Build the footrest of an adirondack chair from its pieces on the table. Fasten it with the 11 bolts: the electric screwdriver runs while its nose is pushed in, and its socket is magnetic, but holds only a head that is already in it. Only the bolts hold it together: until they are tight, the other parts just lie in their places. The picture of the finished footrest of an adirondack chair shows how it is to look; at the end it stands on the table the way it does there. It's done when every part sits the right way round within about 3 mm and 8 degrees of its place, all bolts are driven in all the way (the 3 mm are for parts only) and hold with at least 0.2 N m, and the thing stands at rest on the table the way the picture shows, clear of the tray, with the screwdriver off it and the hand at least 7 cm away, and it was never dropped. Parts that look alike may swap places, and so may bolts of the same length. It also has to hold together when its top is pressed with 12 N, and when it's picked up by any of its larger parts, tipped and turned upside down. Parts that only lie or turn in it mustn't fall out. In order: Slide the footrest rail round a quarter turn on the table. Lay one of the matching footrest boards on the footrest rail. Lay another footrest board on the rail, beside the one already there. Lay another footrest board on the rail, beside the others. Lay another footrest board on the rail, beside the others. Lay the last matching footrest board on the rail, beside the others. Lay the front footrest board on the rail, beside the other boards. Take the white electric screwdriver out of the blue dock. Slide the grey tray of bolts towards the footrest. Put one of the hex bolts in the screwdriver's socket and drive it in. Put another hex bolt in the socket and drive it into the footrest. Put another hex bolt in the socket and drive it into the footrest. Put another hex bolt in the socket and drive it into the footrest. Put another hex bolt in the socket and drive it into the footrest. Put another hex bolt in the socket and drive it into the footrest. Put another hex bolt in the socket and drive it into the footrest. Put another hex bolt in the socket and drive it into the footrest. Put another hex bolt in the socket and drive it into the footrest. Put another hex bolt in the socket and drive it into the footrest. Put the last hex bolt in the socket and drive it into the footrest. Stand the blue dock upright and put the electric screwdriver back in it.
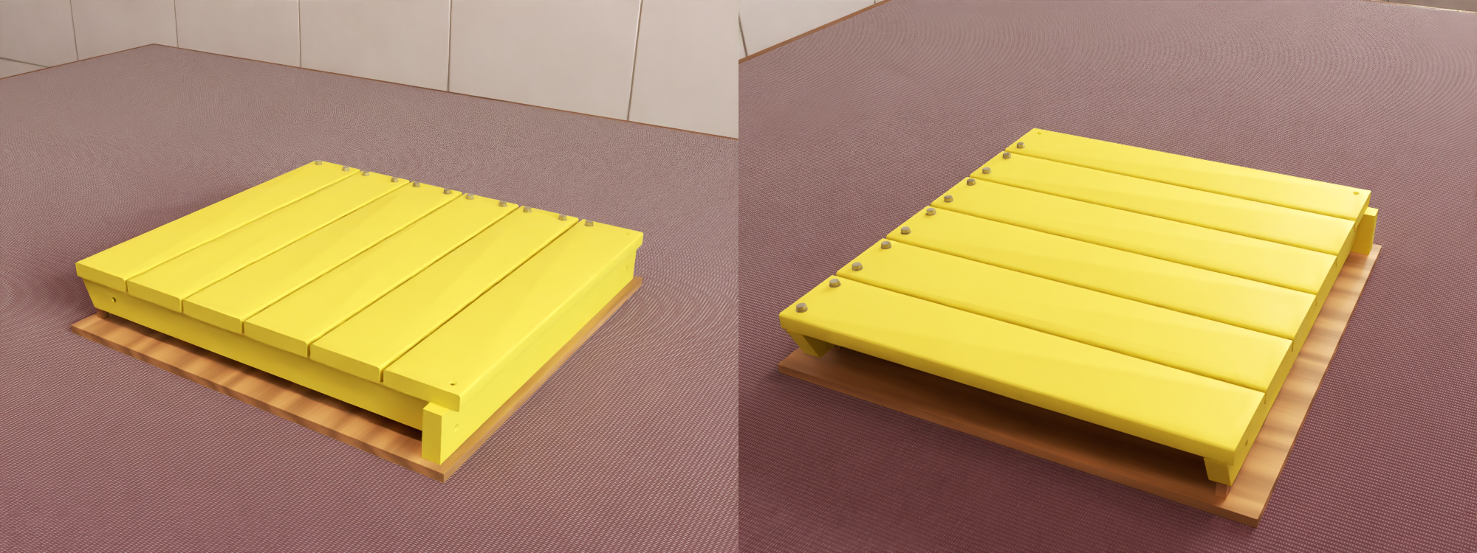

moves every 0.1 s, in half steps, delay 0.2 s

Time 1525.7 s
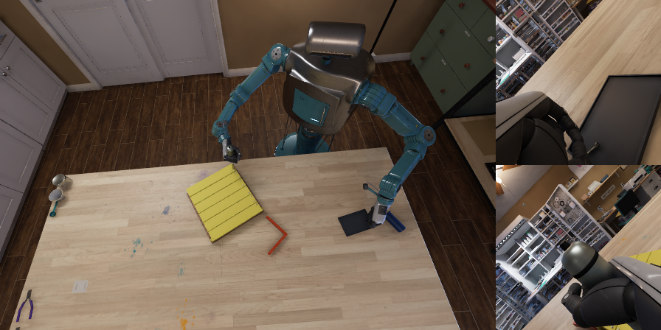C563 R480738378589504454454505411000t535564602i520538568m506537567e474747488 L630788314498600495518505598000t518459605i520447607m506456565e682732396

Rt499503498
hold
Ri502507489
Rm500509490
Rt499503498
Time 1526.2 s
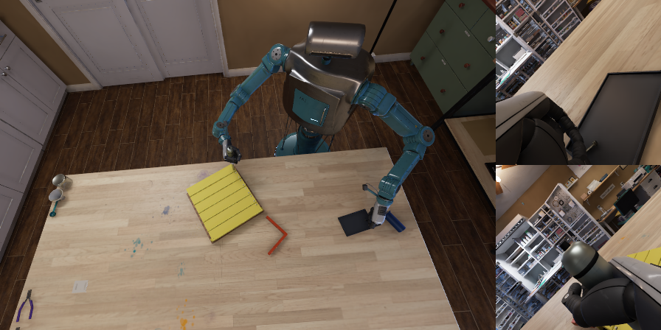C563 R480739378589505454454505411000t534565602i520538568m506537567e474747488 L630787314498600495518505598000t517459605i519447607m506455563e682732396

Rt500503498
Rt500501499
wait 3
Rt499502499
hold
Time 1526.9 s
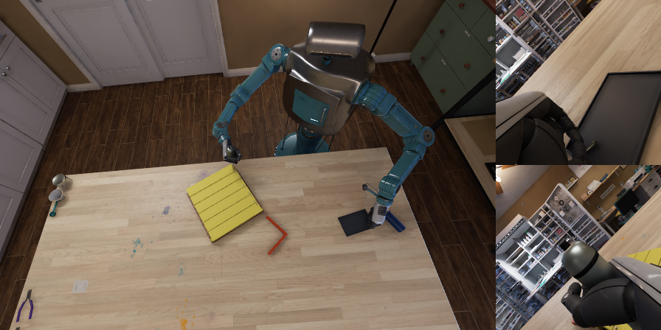C563 R480739378589505454454505411000t535564602i520538568m506537567e474747488 L630787314498600495518505598000t517459605i519447607m506455563e682732396

hold
Rt499503499i501508490
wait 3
Rt498503498
Rt498504498
hold
Rt499504497
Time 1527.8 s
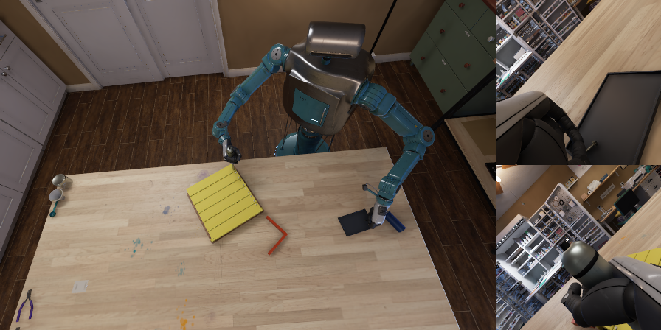C563 R480739378589505454454505411000t534564603i520538568m505537567e474747488 L630787314498600495518505598000t517459605i519447607m506455563e682732396

hold
hold
hold
hold
Rt499504497
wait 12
Rt500504498i501507489
hold
hold
hold
hold
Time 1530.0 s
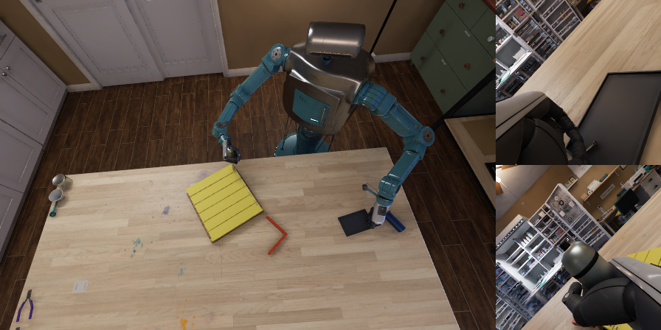C563 R480739378589504454454505411000t535565602i520538568m505537567e475747488 L630787314498600495518505598000t517459605i519447607m506455563e682732396

hold
Rt499504497
hold
L500496502t501500500i500499500m500502503
R500496500 L500492502t500505501i499495500m500503506
R500492500t498504497 L500486502t500507502i499493501m500501510
R500488500 L500482502500496500500t500506501
R500488502 L501478504500492500500
R500486502t500501500 L501474504500488500500i500499500m500500502
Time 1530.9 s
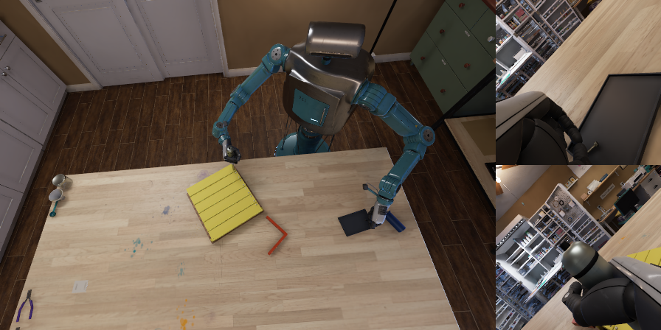C563 R480738378589504454454505411000t534565601i520538568m505537567e474746488 L630785314498600495518505598000t518464607i518442608m506457571e683731396

R500480500 L501472506500482500500
R500476500t500501500 L502472508500478500500m500500501
R500474500t500501499 L504476509500474498500
R500474500t499501499m499509489 L504480507500474498500
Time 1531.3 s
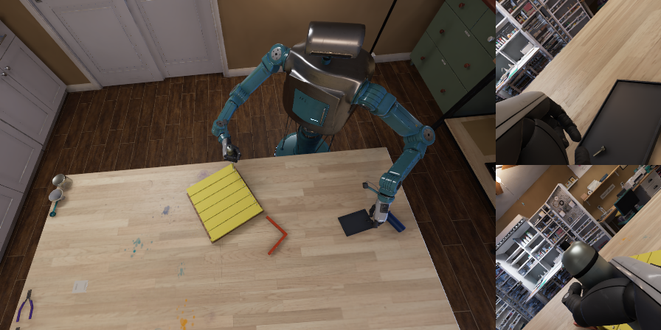C563 R480735378589505454454505411000t535565602i520538568m505537567e473745489 L630780316498600495508505600002t518466607i518440608m506457574e682732397

R500478500 L502484508500476500500
R500484500t499502499 L503486505500482500500
R500488502 L501490504500488500500
R500492502t499503498m500509490 L500496502500492498500
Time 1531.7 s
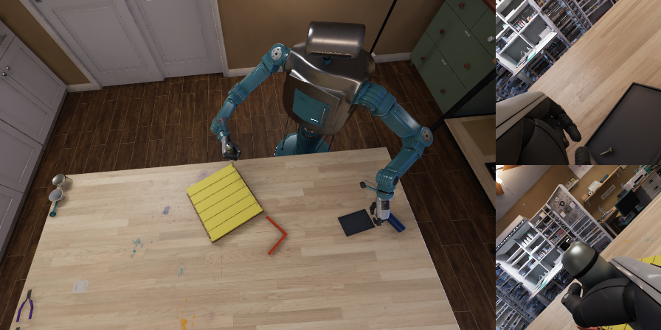C563 R480730378589505454454506411000t535564603i520538568m505537567e471743489 L631776317500600494490506599003t518466607i518440608m506457574e681733396

hold
Rm501509490
Rt499503498
hold
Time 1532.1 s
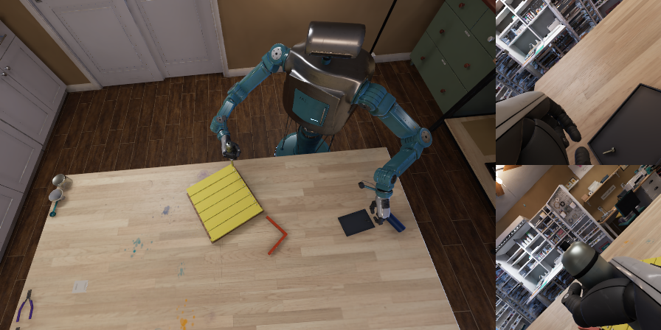C563 R480729378589505454454505411000t535564602i520538568m505537567e471743489 L631775318501600494485506599003t518466607i518440608m506457574e680734395

hold
Rt499503498
hold
Rt499504498
Ri502507490
Rt499503499
Rt500501499
hold
Rt499501499
Ri501508490
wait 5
Ri501508490
hold
Rm500510490
hold
hold
hold
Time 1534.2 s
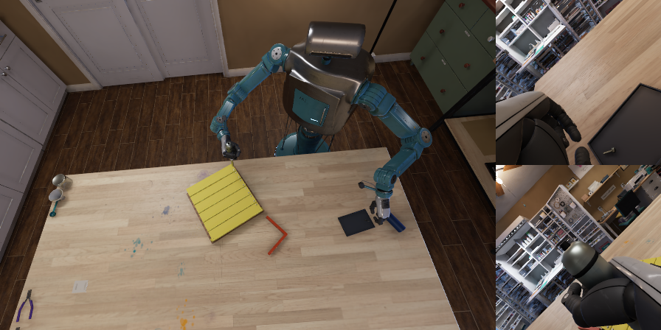C563 R480729378589505454454505411000t535564603i520538568m506537567e471743489 L631775317501600494485506599003t518466607i518440608m506457574e680734395

Rt499502499
hold
hold
Rt499503499
hold
Rt499502499
Rt500501499
hold
hold
Rm499509490
Rt499502499i500508490
hold
Rt499502498
Rt499503498
Rm501509490
Ri502507490
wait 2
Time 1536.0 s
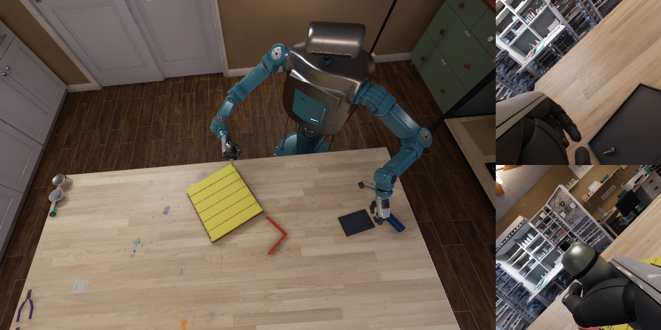C563 R480729378589505454454505411000t534565602i519538568m505537567e471743489 L631775317501600494485506599003t518466607i518440608m506457574e680734395

hold
Rt500501499
Rt500501500
hold
hold
Rt499502499
hold
Rt499502498
Rt499503498
hold
hold
Rt499501499
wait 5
Rt499502499i501507489
hold
L500502500
Rt499503499 L500508498
L499520494
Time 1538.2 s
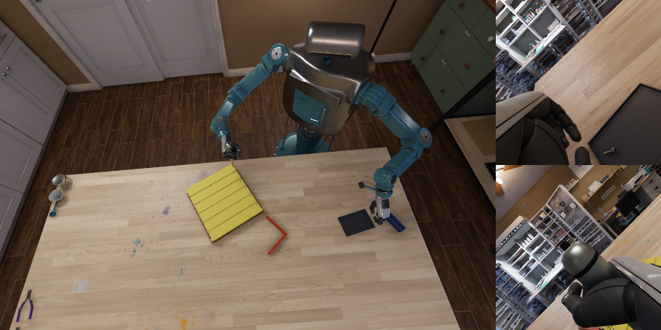C563 R480729378589505454454505411000t535564602i520538568m506537567e471743489 L631775317501600494485506599003t518466607i518440608m506457574e680734395

Rt499502499 L498532490502498502500e494504493
L496538491
Rt500501499 L496540491500498500500
L499536494
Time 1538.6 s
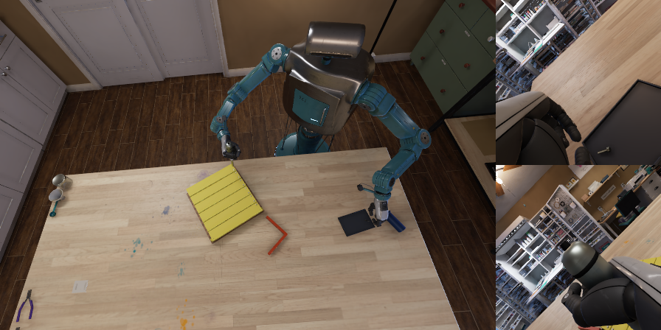C563 R480729378589505454454506411000t535564602i520538568m506537567e471743489 L630781316501600495484505599003t518466607i518440608m506457574e679735394

L499528496
L500520498
Rt499502499 L500512500
L500506500
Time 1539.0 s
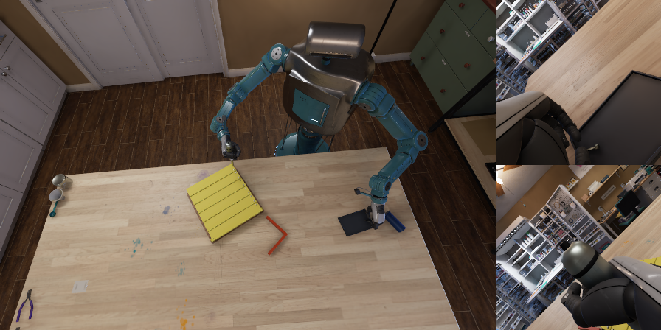C563 R480729378589505454454505411000t535564602i520538568m506537567e471743489 L630787315501600495484505599003t518466607i518440608m506457574e677737394

hold
Rt499503498 L500500500
Ri501508490
hold
Rt498503498
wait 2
